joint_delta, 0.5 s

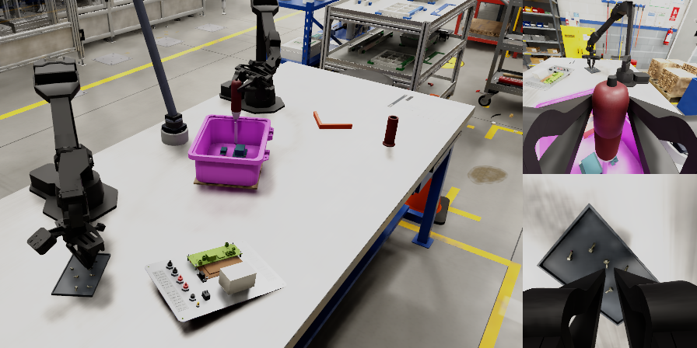R joints -36 5 125 0 49 62, 317 -659 27, 2 -2 -100, 99 -14 2, 10. L joints 47 -4 121 95 48 68, 242 49 246, -12 -96 -25, -99 12 2, 35. Camera 1162 -1195 852, -47 72 -52, 83 56 3

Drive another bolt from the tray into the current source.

R501507521498470506500 L500500500500500502490
